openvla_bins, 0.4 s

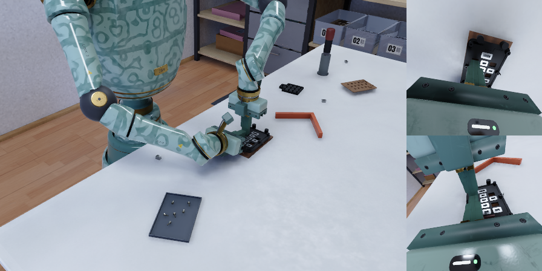R 118 -5 1189, 60 -19 78, 78 35 -52, 0. L 133 -14 1205, 0 83 55, 78 35 -52, 0. Base. Camera 1446, 0 -83 -55

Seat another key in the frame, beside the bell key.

125 130 124 128 128 128 0 131 126 130 128 128 128 0 128 128 128
